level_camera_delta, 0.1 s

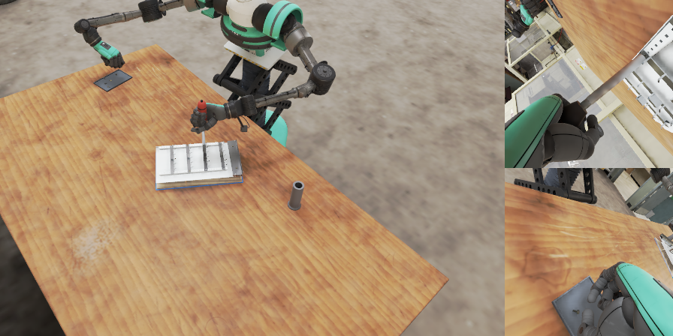R -577 1076 1578, -1 100 -4, 98 0 -20, 2, tips 17 34 106, 18 59 108, 6 43 74, -10 41 66, -21 39 60. L -159 954 1044, -63 12 -77, 75 -15 -64, 0, tips 35 -64 103, 20 -38 67, 5 -36 68, -9 -32 63, -22 -31 61. Base. Camera 1115, 4 74 67, 100 -6 0

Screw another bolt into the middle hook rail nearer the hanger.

R500500499500500500499t500500500i500500500m500500500r500500500l500500500 L500504500499501500500t499499499i501492488m500490491r499491491l501491488 B500500500
